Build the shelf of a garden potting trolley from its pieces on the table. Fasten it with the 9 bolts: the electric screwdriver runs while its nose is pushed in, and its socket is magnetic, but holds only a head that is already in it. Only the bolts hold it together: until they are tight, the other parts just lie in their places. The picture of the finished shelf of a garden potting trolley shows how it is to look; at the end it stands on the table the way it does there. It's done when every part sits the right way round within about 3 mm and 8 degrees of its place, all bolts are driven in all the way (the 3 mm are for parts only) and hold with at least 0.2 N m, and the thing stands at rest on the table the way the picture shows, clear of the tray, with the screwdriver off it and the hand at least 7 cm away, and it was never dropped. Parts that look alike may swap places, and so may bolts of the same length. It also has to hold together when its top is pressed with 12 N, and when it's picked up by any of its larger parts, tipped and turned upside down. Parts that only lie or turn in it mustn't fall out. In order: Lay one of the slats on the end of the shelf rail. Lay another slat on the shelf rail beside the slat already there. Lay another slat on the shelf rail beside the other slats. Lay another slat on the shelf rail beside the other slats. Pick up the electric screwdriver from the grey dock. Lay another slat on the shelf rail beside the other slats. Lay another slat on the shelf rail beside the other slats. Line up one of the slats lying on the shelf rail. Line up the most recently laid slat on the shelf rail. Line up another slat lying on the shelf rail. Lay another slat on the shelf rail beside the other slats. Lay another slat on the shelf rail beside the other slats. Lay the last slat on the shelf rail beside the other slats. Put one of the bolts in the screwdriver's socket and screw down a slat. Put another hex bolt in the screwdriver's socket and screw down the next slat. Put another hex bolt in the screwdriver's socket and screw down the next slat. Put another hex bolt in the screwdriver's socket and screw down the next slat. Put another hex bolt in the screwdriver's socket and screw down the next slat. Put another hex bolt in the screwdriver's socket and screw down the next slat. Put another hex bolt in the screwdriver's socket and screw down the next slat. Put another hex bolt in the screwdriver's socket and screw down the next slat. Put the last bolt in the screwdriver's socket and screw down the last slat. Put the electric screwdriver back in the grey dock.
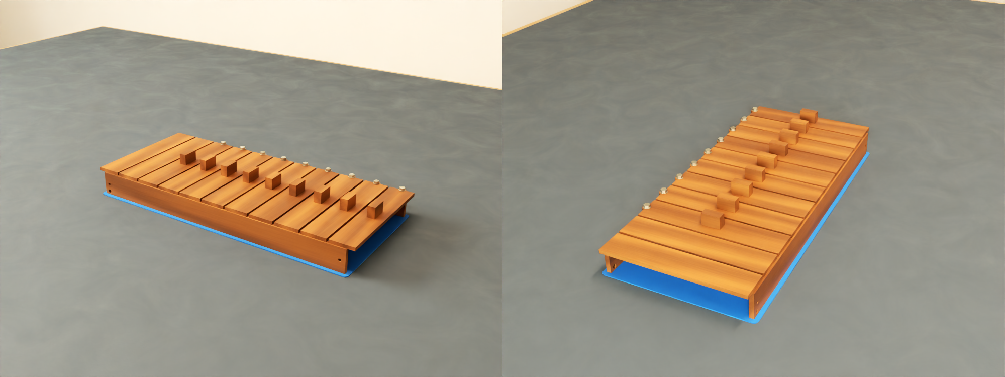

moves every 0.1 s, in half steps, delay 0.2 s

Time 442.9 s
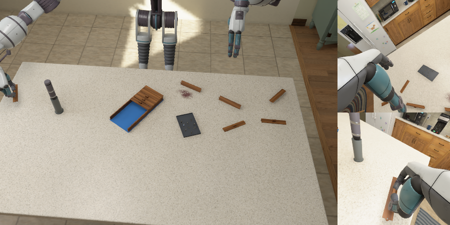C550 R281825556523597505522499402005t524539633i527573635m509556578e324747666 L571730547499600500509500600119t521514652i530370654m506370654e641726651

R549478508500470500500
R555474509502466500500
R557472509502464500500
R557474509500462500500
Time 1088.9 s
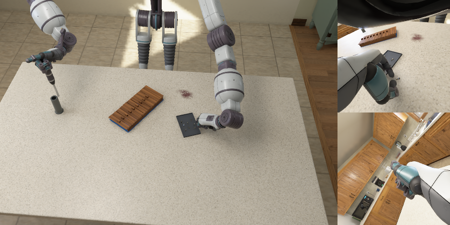C550 R357751520532500405405500468000t571623596i533557570m507545570e310698658 L550836504508598521592500461001t524458633i527426635m508446593e566751582

L499508510500508500500
L501508506
L498508502
L500510500
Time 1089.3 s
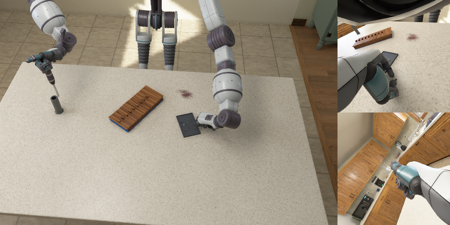C550 R357751520532500405405500468000t571623596i533557570m507545570e310698658 L550838507510598520589500455001t524458633i527426635m508446593e566752584

L500508500
L500504500
hold
hold
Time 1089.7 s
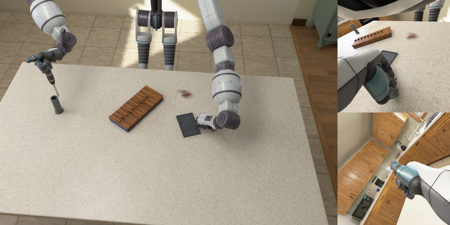C550 R356751520532500405405500468000t571623596i533557570m507545570e310698658 L550840507510598520589500455001t524458633i527426635m508446593e565752583

hold
hold
hold
hold
hold
hold
hold
Lt500500501
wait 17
Lt500499500i500502500
Lt500496500i500505500
Li501505500
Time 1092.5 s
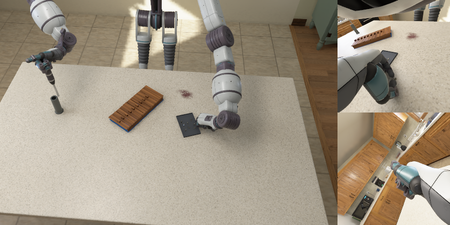C550 R357751520532500405405500468000t571623596i533557570m507545570e310698658 L550840507510598520589500455001t524457633i527426635m508446593e565752583

Lt500496500i501505500
Lt500497500i501505500
Lt500497500i500504500
Lt500497500
